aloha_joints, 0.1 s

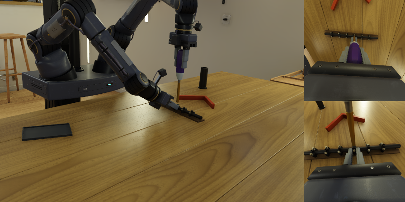R joints -4 67 5 83 64 35 48, 559 91 24, 14 84 -53, 99 -16 0, 11. L joints -14 43 5 68 -23 76 -75, 563 109 195, -1 -1 -100, 99 -16 -1, 31. Torso joints 455. Base. Camera 1265 -798 397, -65 70 -30, 72 69 5
[-0.236, 0.756, 0.087, 1.192, -0.405, 1.325, -1.308, 0.28, -0.076, 1.163, 0.094, 1.443, 1.122, 0.610, 0.834, 0.10, 0.455, 0.000, 0.000, 0.000]

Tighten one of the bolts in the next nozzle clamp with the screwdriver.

[-0.231, 0.753, 0.088, 1.192, -0.405, 1.324, -1.314, 0.00, -0.078, 1.165, 0.092, 1.442, 1.120, 0.608, 0.836, 0.07, 0.455, 0.000, 0.000, 0.000]
